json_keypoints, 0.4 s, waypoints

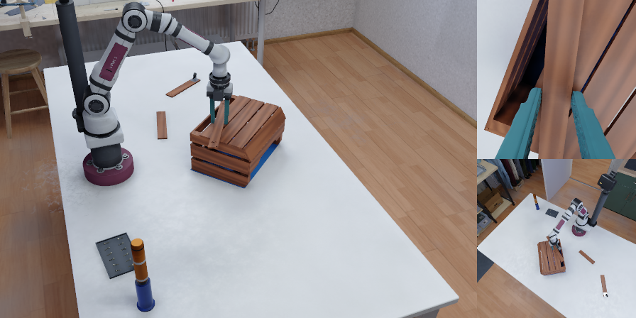R 383 -73 178, -1 1 -100, 89 -46 -1, 34. Camera -82 -1475 1144, 28 74 -61, 94 -35 2
{"arm": {"points": [384.1, -74.4, 298.1, 359.2, -61.2, 178.4, 407.3, -85.8, 177.8]}}

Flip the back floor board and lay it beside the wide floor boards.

{"arm": {"points": [384.2, -75.0, 305.7, 354.1, -58.3, 186.1, 413.2, -88.5, 185.4]}}
